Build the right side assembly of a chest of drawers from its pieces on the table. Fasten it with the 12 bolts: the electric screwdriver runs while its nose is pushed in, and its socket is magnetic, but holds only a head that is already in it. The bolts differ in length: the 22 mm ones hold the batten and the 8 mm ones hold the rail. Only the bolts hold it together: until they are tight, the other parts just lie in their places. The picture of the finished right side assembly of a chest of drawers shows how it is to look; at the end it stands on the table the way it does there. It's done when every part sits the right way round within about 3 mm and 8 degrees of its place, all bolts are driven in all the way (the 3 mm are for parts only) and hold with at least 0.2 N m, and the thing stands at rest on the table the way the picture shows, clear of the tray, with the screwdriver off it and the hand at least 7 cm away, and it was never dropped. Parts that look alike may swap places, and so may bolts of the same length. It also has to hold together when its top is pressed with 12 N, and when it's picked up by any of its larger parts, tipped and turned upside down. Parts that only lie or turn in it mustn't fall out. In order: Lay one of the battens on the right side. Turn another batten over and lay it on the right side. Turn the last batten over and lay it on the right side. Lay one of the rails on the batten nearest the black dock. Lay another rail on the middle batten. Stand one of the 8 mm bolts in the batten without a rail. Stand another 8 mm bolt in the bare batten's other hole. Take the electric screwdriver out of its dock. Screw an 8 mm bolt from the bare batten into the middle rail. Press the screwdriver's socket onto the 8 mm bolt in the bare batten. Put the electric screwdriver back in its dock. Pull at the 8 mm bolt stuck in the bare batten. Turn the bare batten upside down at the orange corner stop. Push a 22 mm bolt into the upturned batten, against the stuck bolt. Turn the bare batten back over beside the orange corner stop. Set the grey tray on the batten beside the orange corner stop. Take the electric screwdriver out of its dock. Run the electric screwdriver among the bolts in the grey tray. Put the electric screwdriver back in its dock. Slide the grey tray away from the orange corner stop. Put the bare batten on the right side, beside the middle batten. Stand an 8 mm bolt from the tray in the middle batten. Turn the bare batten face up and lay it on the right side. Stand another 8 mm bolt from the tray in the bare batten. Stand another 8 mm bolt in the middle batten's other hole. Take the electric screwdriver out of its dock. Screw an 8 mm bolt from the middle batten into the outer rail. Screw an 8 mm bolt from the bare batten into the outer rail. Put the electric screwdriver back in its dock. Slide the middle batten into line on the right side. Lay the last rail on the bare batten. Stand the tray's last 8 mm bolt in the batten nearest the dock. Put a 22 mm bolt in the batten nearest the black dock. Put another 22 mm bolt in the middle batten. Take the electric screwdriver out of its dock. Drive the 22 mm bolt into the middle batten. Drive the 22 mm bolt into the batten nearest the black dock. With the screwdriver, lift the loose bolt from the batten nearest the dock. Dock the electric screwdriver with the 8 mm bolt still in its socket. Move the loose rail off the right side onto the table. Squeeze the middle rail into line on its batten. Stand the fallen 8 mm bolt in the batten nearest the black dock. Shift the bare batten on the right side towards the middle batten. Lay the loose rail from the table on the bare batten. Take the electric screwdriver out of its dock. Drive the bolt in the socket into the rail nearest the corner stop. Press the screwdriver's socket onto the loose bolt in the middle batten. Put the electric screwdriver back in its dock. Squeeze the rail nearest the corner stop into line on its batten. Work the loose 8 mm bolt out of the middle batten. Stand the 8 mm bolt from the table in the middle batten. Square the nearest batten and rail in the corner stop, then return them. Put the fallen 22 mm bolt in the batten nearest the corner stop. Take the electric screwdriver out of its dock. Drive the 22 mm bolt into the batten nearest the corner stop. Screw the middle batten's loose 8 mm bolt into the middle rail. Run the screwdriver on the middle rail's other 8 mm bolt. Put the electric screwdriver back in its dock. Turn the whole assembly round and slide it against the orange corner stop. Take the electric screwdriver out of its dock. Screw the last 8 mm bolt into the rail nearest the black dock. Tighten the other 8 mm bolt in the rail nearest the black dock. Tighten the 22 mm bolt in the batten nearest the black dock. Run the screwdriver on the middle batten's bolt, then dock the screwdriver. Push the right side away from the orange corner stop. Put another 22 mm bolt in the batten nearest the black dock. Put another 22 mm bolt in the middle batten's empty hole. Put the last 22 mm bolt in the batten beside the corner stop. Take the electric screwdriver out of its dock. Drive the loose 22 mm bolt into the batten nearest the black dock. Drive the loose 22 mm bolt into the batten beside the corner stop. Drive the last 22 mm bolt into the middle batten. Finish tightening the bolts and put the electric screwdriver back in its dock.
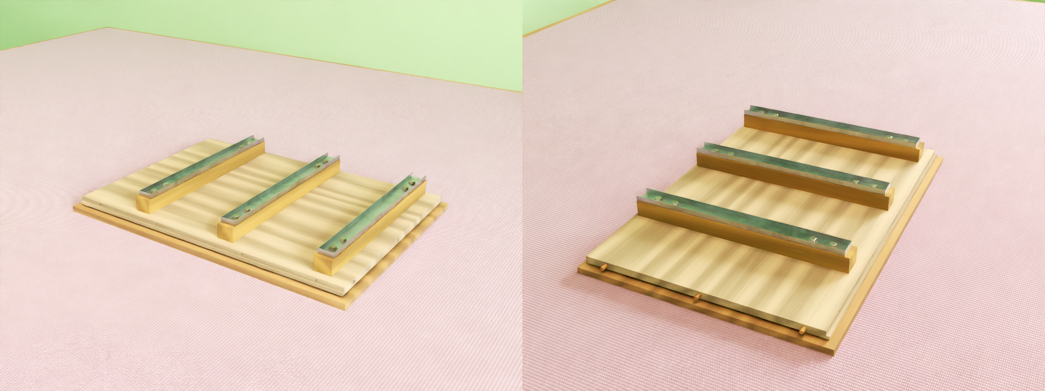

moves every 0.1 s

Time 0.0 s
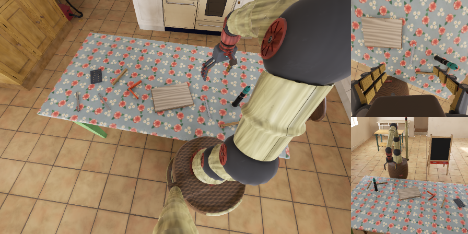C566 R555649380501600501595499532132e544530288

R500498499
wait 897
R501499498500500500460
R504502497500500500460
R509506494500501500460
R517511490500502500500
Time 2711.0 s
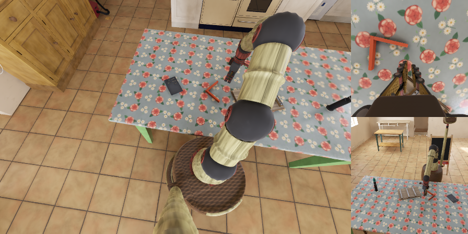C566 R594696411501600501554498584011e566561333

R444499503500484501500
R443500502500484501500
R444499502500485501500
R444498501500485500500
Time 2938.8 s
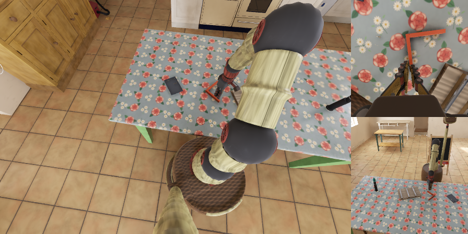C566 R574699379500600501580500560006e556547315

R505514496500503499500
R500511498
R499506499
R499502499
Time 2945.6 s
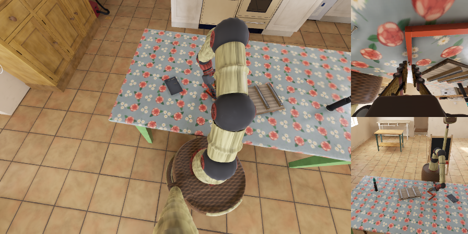C566 R573704380548571448574499567012e540574348

R497504500478499480500
R498504499480500482500
R499504498483500485500
R500502498487499488500
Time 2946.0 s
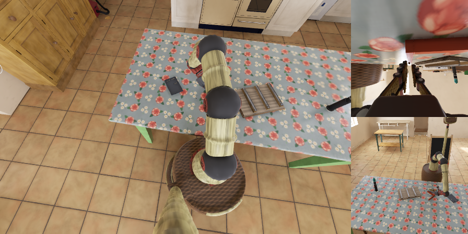C567 R572706380562539432574499567012e534597361

R499502498491499492500
R499500499496500496500
hold
hold
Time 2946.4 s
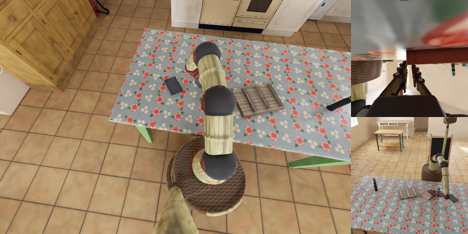C567 R572707380565529430574499568012e533604364

hold
hold
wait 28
R500499499
R500500499
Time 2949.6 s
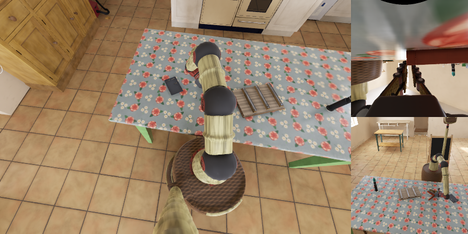C567 R572707380565529430574499568012e533604364

R500501499
R500501499
hold
R499499499
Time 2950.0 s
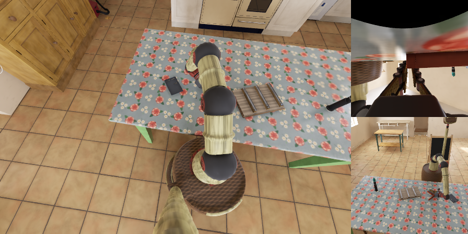C567 R572708380565529430574499568012e533605364

hold
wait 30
R500498499500500500488
hold
hold
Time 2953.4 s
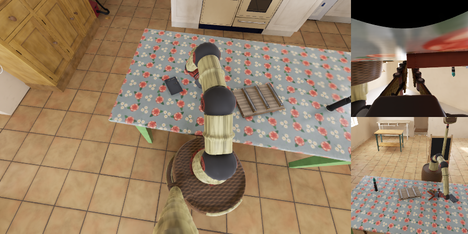C567 R572708380565529430574499568010e533605364

R500499499
hold
hold
hold
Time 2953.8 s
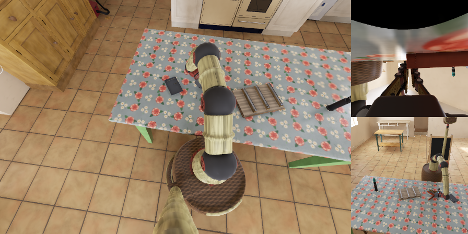C567 R572708381565529430574499568006e533605364

hold
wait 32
R500498499
R500496499
R500492499
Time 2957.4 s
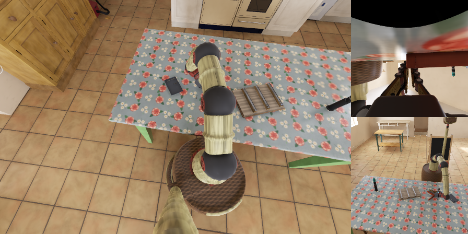C567 R572708381565529430574499568006e533605364

R500487499
R500482499
R500477499
R502474499
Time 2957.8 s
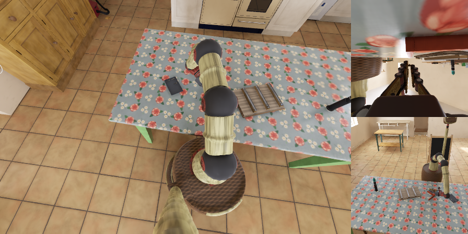C567 R572701381565529430573499568006e533599362

R508475498503500502500
R517479496506500505500
R527483493510501509500
R536488491513501512500
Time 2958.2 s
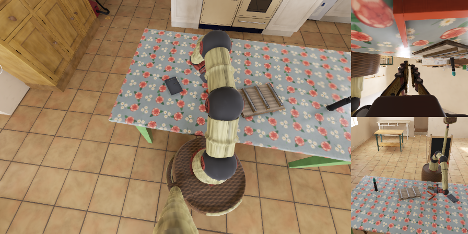C567 R579693379563539432574499568006e538586356

R545491490516500515500
R549493489517500516500
R550494490518500516500
R549495490518500516500
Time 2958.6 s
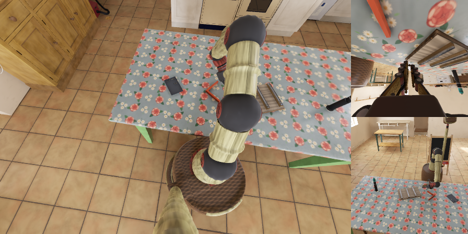C566 R599690376550567445574500567006e553567343

R549496488518500517500
R549497487519500517500
R549498487519501516500
R549498487518500516500
